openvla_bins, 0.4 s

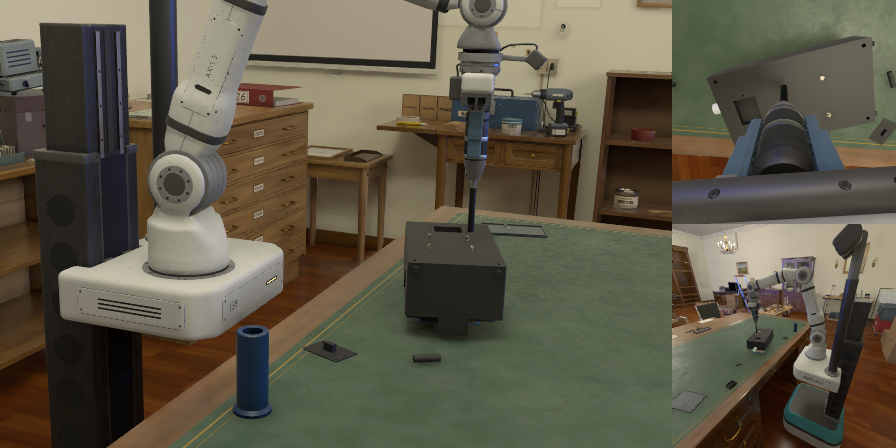R 224 -122 1326, -2 97 24, -22 23 -95, 37. Base. Camera 461, 3 -97 -24

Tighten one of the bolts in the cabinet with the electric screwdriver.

125 132 130 128 128 128 0 128 128 128
